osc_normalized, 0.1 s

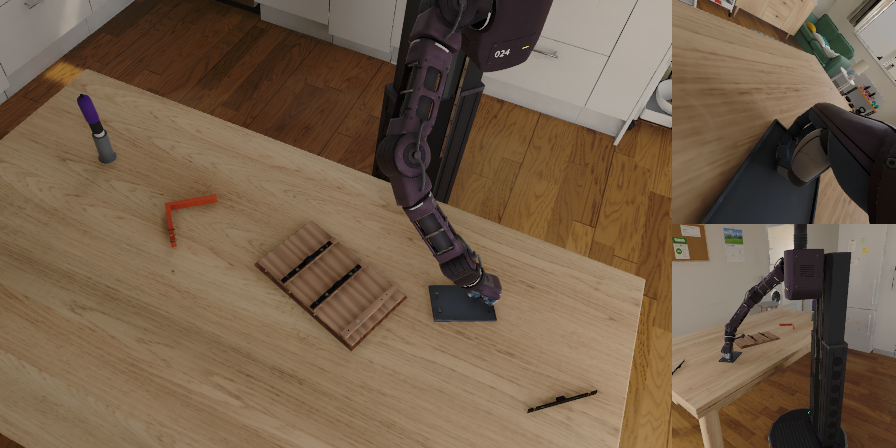R 445 -174 0, 0 0 -100, 32 95 0, 0, tips 15 34 89, 16 45 91, 5 37 53, -8 35 48, -18 35 43. Base. Camera 943 -859 1208, -54 30 -79, 42 91 6

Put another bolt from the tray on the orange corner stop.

[0.000, 0.000, 0.000, 0.000, 0.000, 0.000, 1.00, 0.000, 0.000, 0.000, 0.000, 0.000, 0.000, 0.000, 0.000, 0.000, -0.003, 0.006, -0.007, 0.000, 0.000, 0.000, 0.000, 0.000, 0.000]
